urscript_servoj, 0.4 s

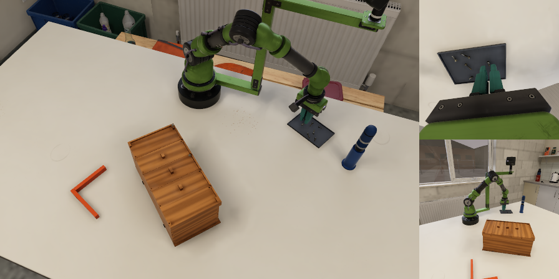R joints -54 40 44 106 -47 54 -58, 4 424 37, -7 3 -100, -40 -92 0, 10. Camera 871 370 1014, -54 -20 -82, -36 93 1
servoj([-0.9378, 0.7014, 0.7670, 1.8419, -0.8162, 0.9417, -1.0063])
rq_move(228)

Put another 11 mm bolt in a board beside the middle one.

servoj([-0.8929, 0.7173, 0.7467, 1.8785, -0.8252, 0.8862, -1.0193])
